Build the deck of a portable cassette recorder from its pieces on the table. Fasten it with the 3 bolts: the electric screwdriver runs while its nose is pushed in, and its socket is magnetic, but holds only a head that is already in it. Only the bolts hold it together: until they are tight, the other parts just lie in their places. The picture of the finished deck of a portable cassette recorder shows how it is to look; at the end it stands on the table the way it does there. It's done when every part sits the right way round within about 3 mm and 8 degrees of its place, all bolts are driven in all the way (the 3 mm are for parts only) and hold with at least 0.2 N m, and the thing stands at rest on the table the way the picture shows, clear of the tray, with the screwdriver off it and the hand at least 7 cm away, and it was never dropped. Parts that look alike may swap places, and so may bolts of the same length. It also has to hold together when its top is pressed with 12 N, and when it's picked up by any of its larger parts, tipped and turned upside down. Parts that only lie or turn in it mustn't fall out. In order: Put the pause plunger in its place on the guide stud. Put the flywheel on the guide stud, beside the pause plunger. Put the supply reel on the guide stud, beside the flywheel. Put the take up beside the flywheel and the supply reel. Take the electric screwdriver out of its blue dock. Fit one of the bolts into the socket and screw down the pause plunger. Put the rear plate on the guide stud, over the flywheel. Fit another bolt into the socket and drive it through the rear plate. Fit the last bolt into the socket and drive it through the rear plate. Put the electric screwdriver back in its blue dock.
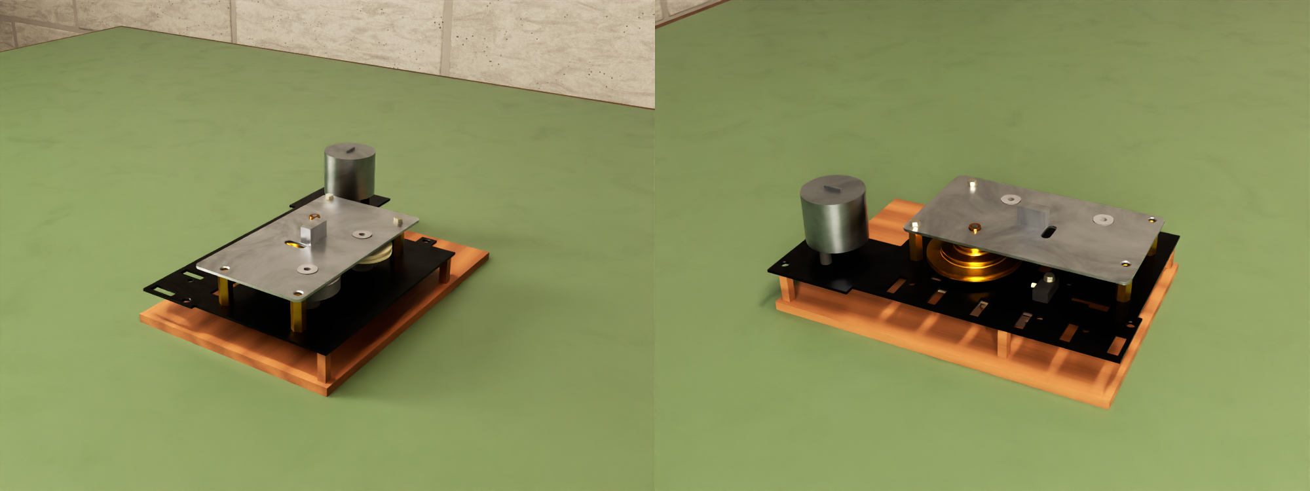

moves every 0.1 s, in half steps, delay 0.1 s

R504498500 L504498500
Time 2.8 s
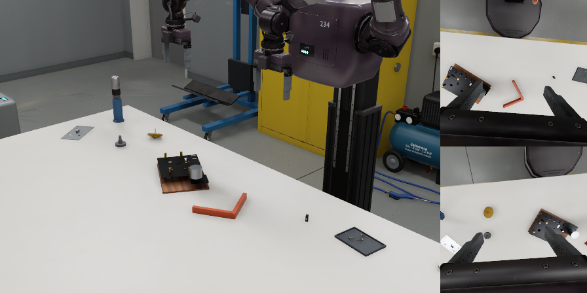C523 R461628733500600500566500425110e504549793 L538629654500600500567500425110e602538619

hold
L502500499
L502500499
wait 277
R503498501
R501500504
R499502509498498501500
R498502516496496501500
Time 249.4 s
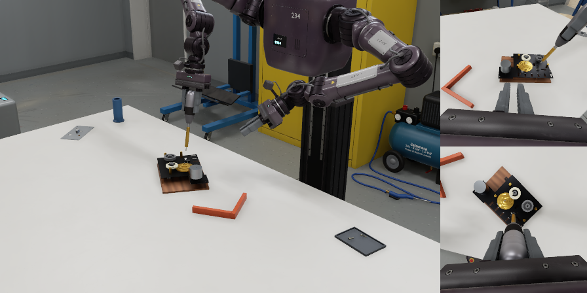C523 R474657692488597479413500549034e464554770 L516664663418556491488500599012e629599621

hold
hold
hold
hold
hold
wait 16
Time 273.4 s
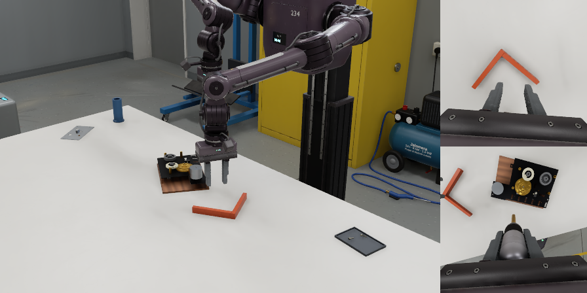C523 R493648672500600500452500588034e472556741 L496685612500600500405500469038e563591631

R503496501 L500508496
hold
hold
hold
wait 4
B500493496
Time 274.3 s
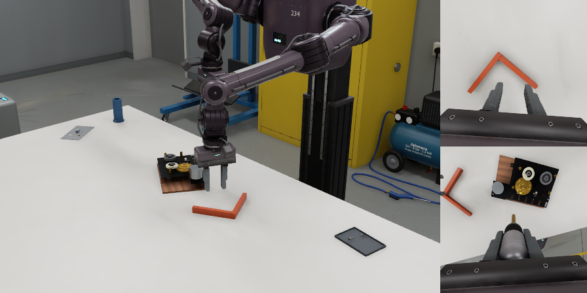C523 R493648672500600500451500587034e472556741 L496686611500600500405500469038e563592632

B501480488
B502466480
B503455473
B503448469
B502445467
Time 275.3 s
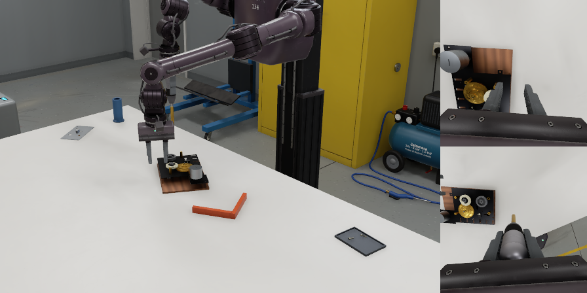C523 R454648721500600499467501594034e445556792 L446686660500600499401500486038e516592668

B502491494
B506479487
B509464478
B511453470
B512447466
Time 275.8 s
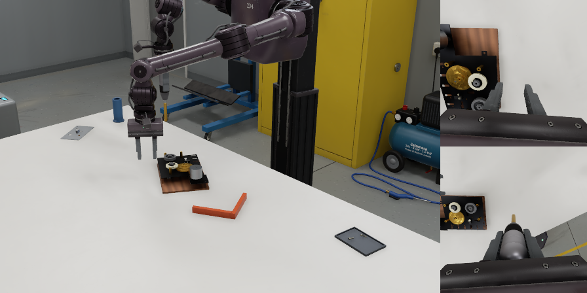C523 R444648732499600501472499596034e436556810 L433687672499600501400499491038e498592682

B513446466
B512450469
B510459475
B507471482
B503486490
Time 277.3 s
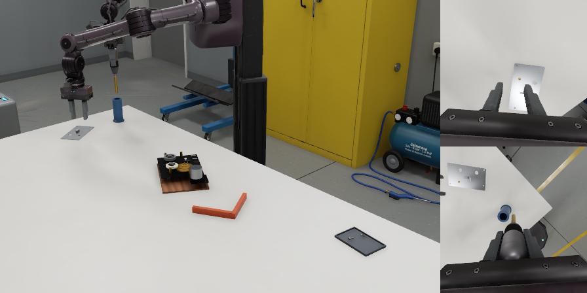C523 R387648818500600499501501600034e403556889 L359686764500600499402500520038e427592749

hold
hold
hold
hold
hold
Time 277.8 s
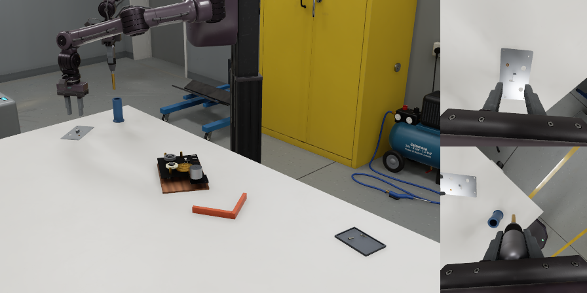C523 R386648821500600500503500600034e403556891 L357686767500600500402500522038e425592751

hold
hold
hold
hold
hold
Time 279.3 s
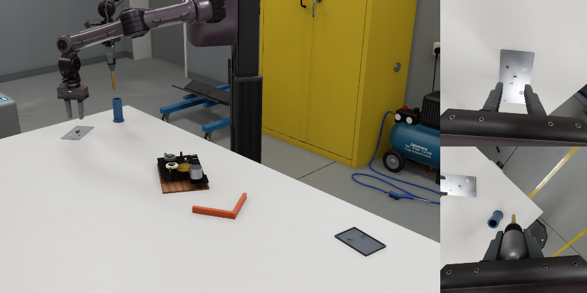C523 R386648822500600500503500600034e402556892 L357692767500600500402500521038e425595752

L507522495
L506512498
hold
L504498500
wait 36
L503498503500500500486
L502502510
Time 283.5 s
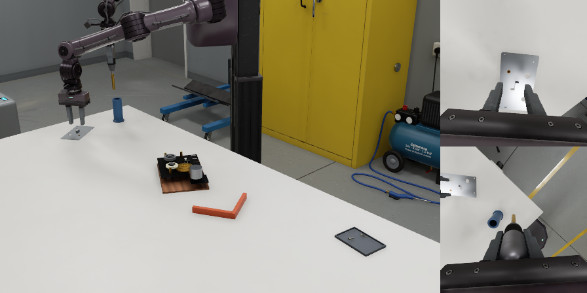C523 R386648822500600500503500600034e402556892 L357696766500600500402500521038e425597753

L499510515
L498522516500502500500
L499530515
L500534511
L503530503
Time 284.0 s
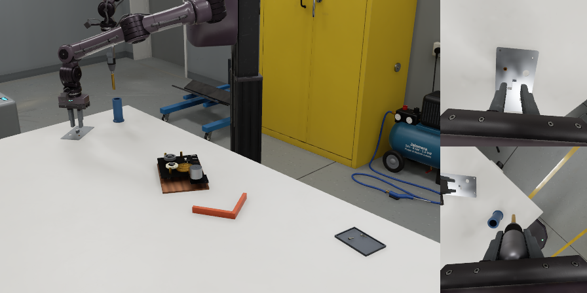C523 R386648822500600500503500600034e402556892 L356701770500600500402500522024e423602760

L504518500
L506508500
hold
hold
L504498500498500501476
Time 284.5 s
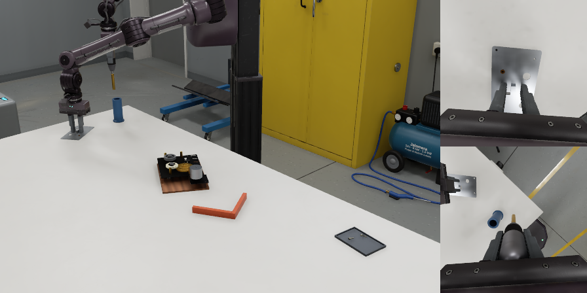C523 R386648822500600500503500600034e402556892 L356706769500600500402500522024e423604762

hold
hold
hold
hold
hold
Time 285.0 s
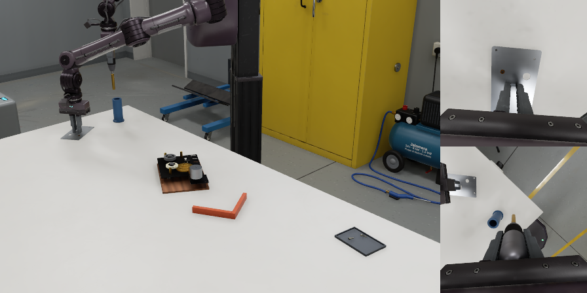C523 R386648822500600500503500600034e402556892 L356706769500600500402500522008e423604763

hold
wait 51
R502496506 L507494502
R499496515500502500500 L506488500
R496496529500504500500 L506474500
R492496546500508500500 L507458502
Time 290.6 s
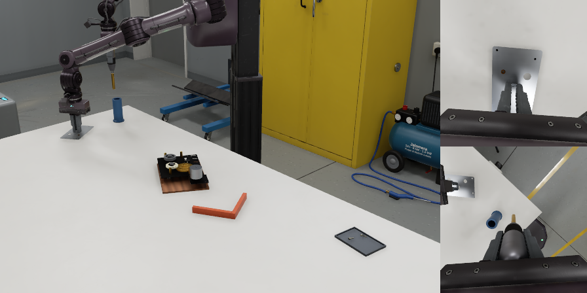C523 R385648825500600500504500600034e403556895 L356704769500600500402500522007e423602760

R489496560500510500500 L507446502
R488498569500510500500 L508436505
R490500564500510500500 L518432513502502499500
R493498548500508500500 L528432522500506500500
R496496529 L538440533500508500500e507454474
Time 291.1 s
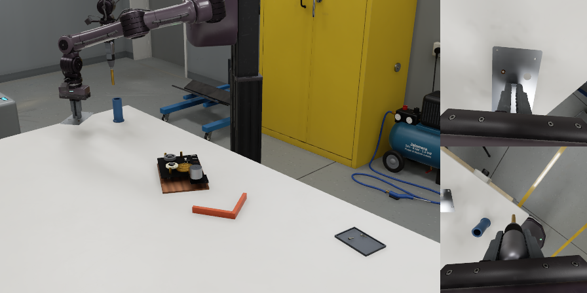C523 R381648841500600499514501599034e404557909 L359687772499600500403500524007e425592750

R501496513503502501500 L551450543500508500500e507448478
L556460547500508500500e508454482
Re502506495 L551468543500508500500
L541472534501508497500e503474497
L528480523501506497500
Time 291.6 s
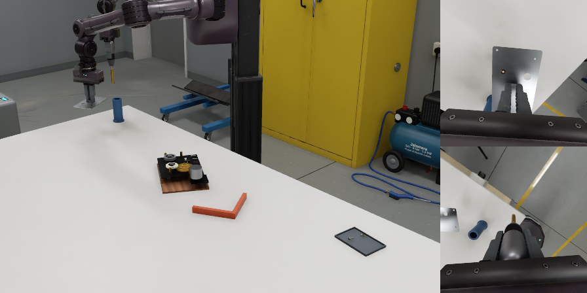C523 R381648842500600501514499599034e405557910 L372677783500600500405500532007e428581743

L514484514e498480507
Re499496496 L508494505
hold
hold
hold
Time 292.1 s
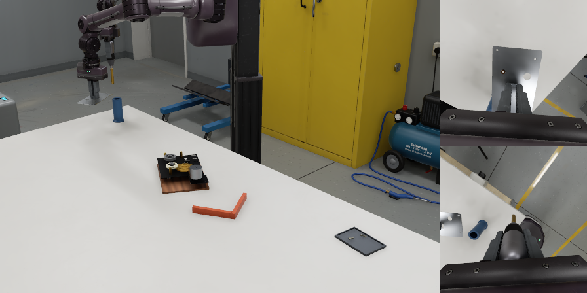C523 R381648842500600501514500599034e405556910 L373675785500600500405500532007e428578744

hold
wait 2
B498504505
B493515518
B487529534
L510498488 B481541547
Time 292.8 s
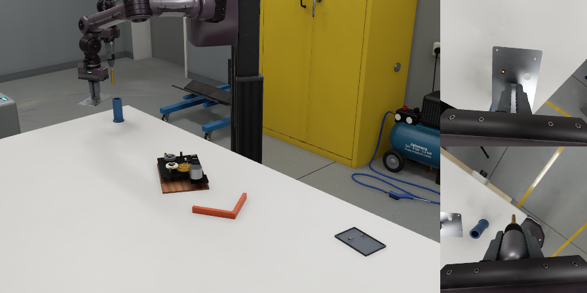C523 R383648836500600499511500599034e405556899 L377675778500600499404501529007e438578734

B478548556
B477548557
B479543551
R498500516497500499500 B484534540
B491520525
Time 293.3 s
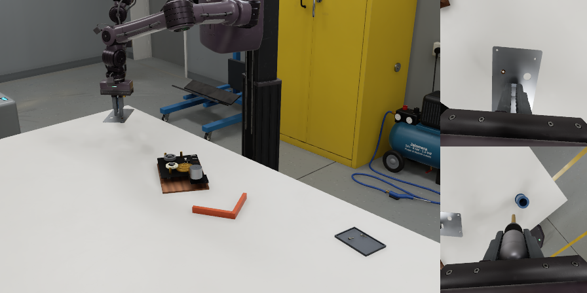C523 R406647788499600501490499600034e412556859 L412676730499600501400499509007e477578703

R492500512 B496508511
B498509511
B497522524
B495536539
B492546550
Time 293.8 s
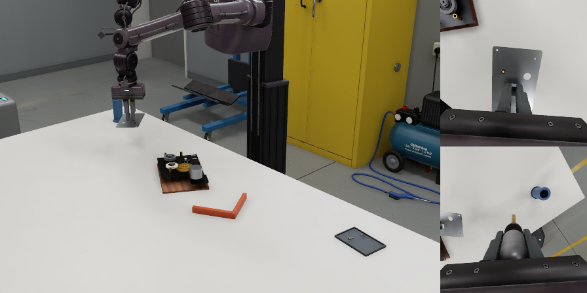C523 R411649776501600499483501599034e416556841 L422676718501600499400501502007e493578691

B491551555
B491550553
B492543546
B494531534
B497516519
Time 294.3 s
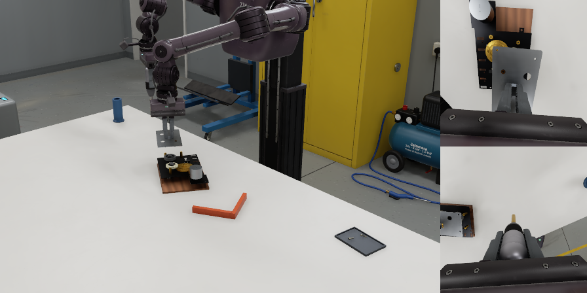C523 R441648731499600501464499593034e428556801 L462676677499600501402500482007e531578668

hold
hold
hold
hold
hold
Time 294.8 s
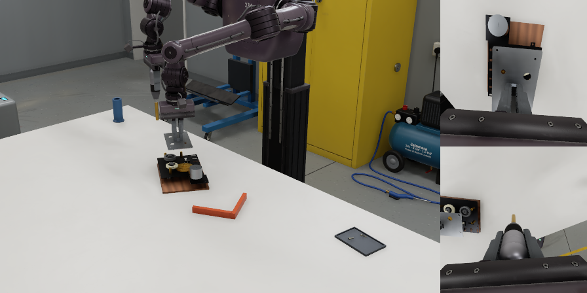C523 R441648730500600500462500593034e429556800 L464676676500600500402500480007e533578668

hold
hold
hold
hold
hold
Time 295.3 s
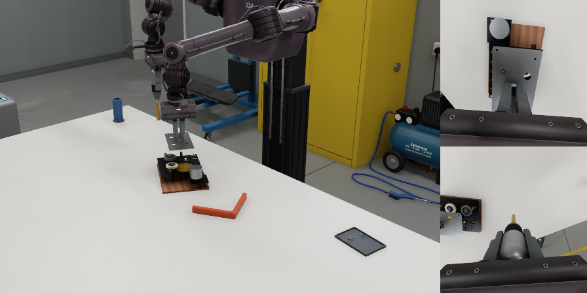C523 R442648729500600500462500593034e429556799 L465676675500600500402500480007e533578668

hold
hold
hold
hold
L501502502
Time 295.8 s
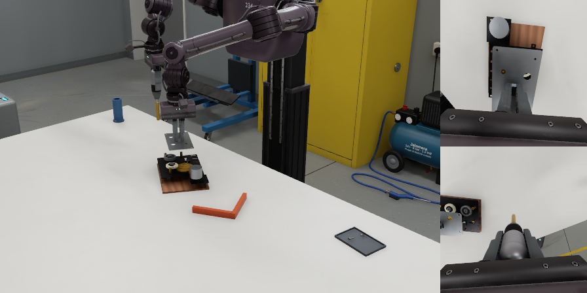C523 R442648729500600500462500593034e429556799 L465676675500600500402500480007e533578668

L500514504
L498526507
L497536508500502500500
L496540506
L495534504
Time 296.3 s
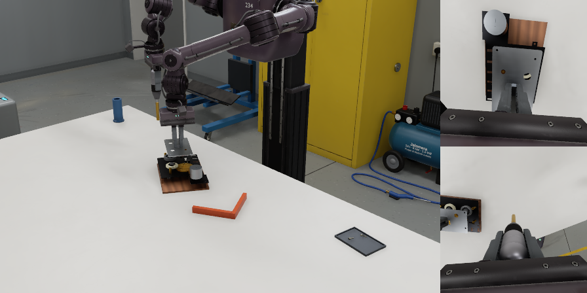C523 R442648729500600500462500593034e429556799 L464684676500600500402500481007e531583669

L498524505498500501500
hold
hold
L503496501
hold
hold
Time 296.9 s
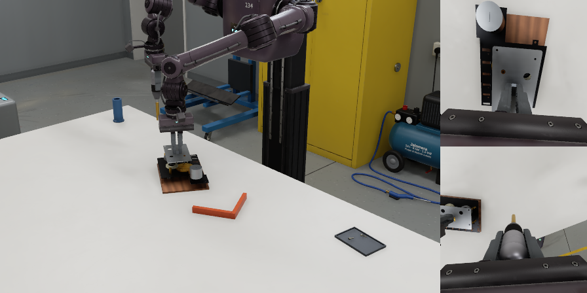C523 R442648729500600500462500593034e429556799 L463687677500600499402500481007e529585670

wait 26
L503500503
L501504504
L501510504
L501516504
L501516504
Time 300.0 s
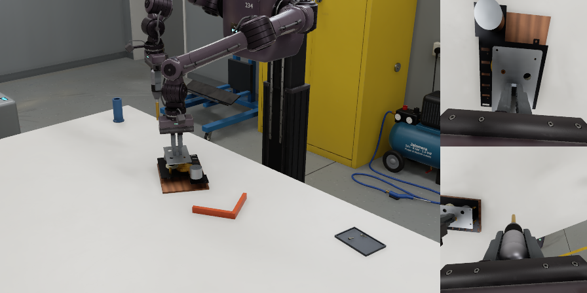C523 R442648729500600500462500593034e429556799 L463690677500600500402500481007e529586670

L501510502
L501504502
hold
hold
hold
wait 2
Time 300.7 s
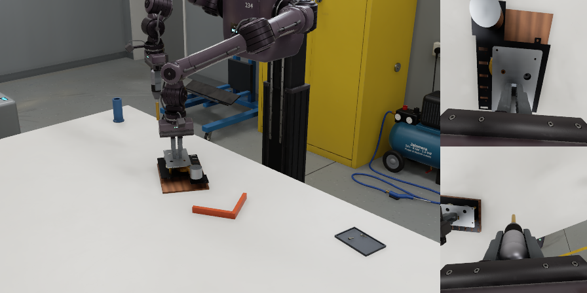C523 R442648729500600500462500593034e429556799 L463692678500600499402500481007e528588671

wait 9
L503498501
L503502501
L502504499
L502502499
L503500501
L503500501
L503500501
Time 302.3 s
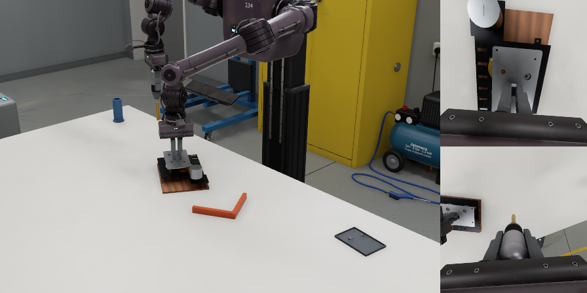C523 R442648729500600500462500593034e429556799 L463693677500600500402500481007e528588671

L503500501
L503500503
L505502502
hold
hold
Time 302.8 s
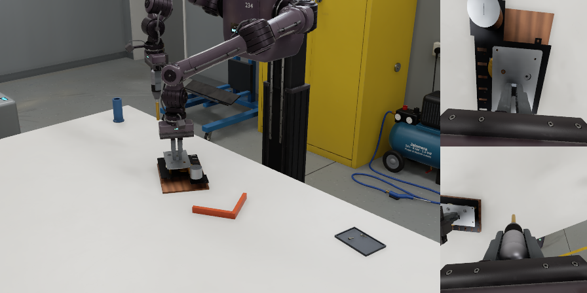C523 R442648729500600500462500593034e429556799 L463693677499600499402499481007e528588671

hold
hold
hold
hold
hold
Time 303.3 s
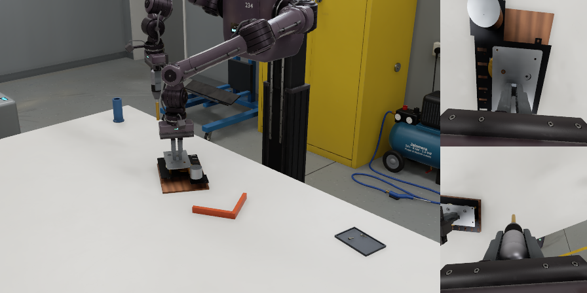C523 R442648729500600500462500593034e429556799 L463693677499600499402499481007e528588671

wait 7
L504498500
L505496502
hold
L503494501
hold
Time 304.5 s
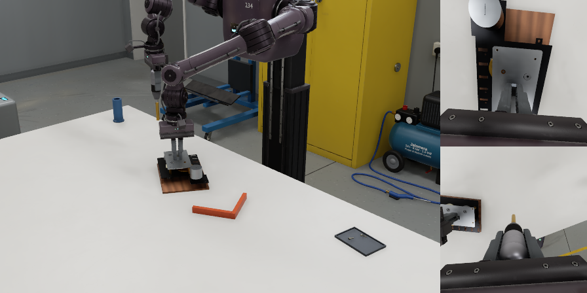C523 R442648729500600500462500593034e429556799 L463693677500600499402500481007e528588671

hold
L501498502
L501500502
L503502501
L503502501
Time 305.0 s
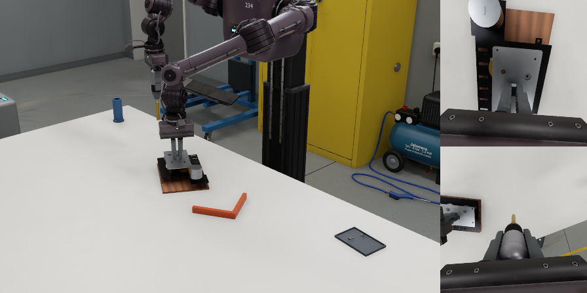C523 R442648729500600500462500593034e429556799 L463693677500600499402500481007e528588671

hold
L503500501
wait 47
L503502501500500500515
L503502501500500500511
hold
hold
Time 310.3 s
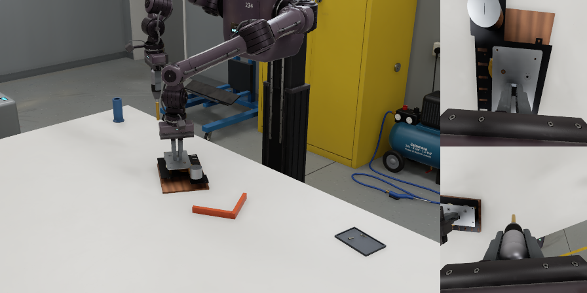C523 R442648729500600500462500593034e429556799 L463694677500600500402500481008e528589671

L503500501
hold
L503498501
L503492501
L504484500
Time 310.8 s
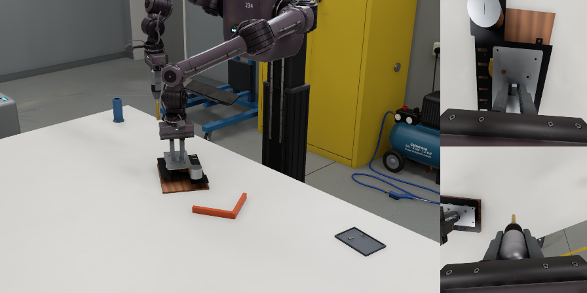C523 R442648729500600500462500593034e429556799 L463694677500600500402500481018e528589671

L506470500498498501500
L514462497498496501494
L531464486500490500500
L550472474502484499500e543480477
Re500502496 L569482463500480500504
